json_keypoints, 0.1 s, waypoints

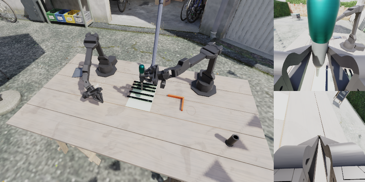R 525 -261 876, 41 74 -54, 87 -13 48, 2. L 409 6 1088, 12 -96 -26, -99 -12 0, 29. Camera 1066 196 1683, -64 -22 -73, -29 96 -3
{"right": {"points": [476.3, -349.2, 940.4, 516.1, -259.6, 870.4, 534.8, -262.3, 880.8]}, "left": {"points": [394.3, 121.1, 1119.5, 384.5, 3.1, 1088.4, 433.1, 9.2, 1088.5]}}

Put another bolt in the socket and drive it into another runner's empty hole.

{"right": {"points": [474.1, -329.7, 940.8, 512.8, -237.3, 874.0, 530.3, -240.2, 883.2]}, "left": {"points": [395.5, 121.1, 1118.8, 389.5, 3.6, 1088.2, 428.2, 8.1, 1088.1]}}
